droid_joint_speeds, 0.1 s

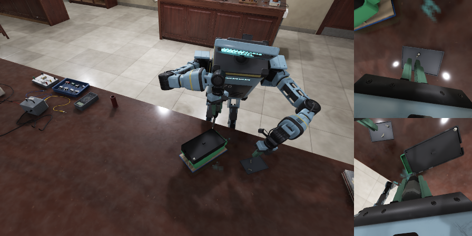R joints 127 38 -73 117 -84 98 -133, 454 -128 281, 18 11 -98, 53 -85 0, 29. L joints 108 32 -82 81 -88 79 -116, 587 132 88, -1 -28 -96, -29 92 -27, 9. Torso joints 373. Base. Camera 1240 -264 1009, -69 -8 -72, -14 99 1

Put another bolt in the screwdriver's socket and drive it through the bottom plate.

[0.00, 0.00, 0.00, 0.00, 0.00, 0.00, 0.00, 0.83, 0.18, -0.39, -0.33, -0.26, -0.31, 0.39, -0.53, 0.91, 0.000, 0.000, 0.000, 0.00]
